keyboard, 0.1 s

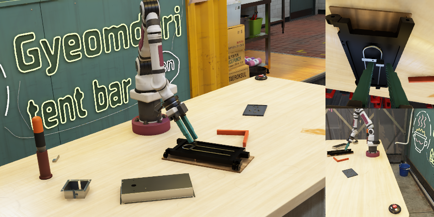R 65 685 1700, 45 85 -27, 51 0 86, 26. Camera 748, -2 31 95, 100 7 0

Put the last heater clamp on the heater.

> a12 r7 s7 k1 e3 j1
